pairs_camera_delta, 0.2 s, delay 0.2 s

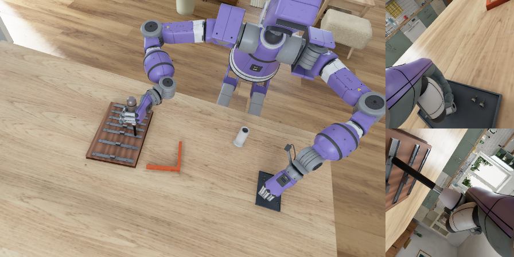R -280 -49 905, -99 7 -14, 13 84 -52, 0, tips 35 64 102, 20 38 68, 5 36 68, -9 33 62. L 284 251 981, -17 60 78, 80 -38 46, 0, tips 18 -39 107, 19 -53 108, 7 -44 74, -10 -41 66. Base. Camera 902, 13 -58 -81

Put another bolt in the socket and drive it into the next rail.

R: position x=+0 y=+0 z=+0 rotation rx=+0.0 ry=+0.3 rz=-0.2 thumb thumb_x=-1 thumb_y=+1 thumb_z=-1 index index_x=+1 index_y=+8 index_z=-12 middle middle_x=+1 middle_y=+7 middle_z=-9 ring ring_x=-1 ring_y=+9 ring_z=-7 | L: position x=+2 y=-4 z=-5 rotation rx=+0.0 ry=-0.1 rz=+0.0 grip=+1 thumb thumb_x=+1 thumb_y=-5 thumb_z=-3 index index_x=+1 index_y=+5 index_z=-3 middle middle_x=+0 middle_y=+0 middle_z=-5 ring ring_x=+0 ring_y=+0 ring_z=-5
